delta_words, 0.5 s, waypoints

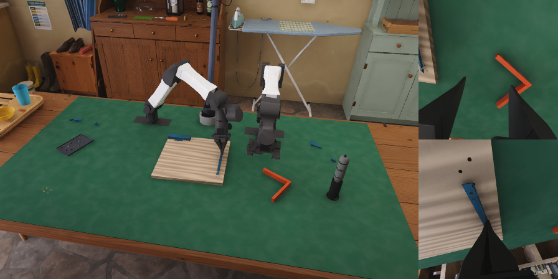R 61 881 1139, -2 86 -50, 98 -7 -16, 0. L 219 803 1024, -3 100 -1, 98 3 -21, 75. Camera 916, 0 58 82, 100 0 0

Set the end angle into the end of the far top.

R right 1 down 4 away 1 tipaway 0 L right 0
